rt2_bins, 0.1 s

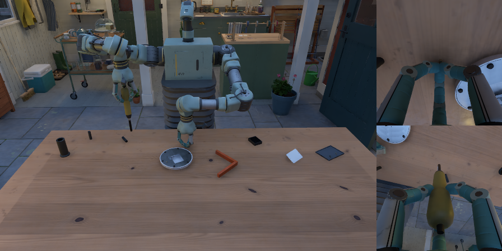R 451 -291 1050, -2 0 -100, -25 -97 0, 23, tips 0 -19 145, 18 10 145, -16 9 145. L 434 -14 773, 0 0 -100, 88 47 0, 0, tips 0 7 143, 5 -3 143, -5 -2 143. Base. Camera 1535 1 1545, -86 -1 -51, 0 100 -1

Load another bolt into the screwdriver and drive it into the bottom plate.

0 128 128 128 128 128 128 240 128 128 128 128 128 128 128 128 128 128 128 128 128 128 128 206 128 126 126 126 130 124 130 130 125 128 128 128
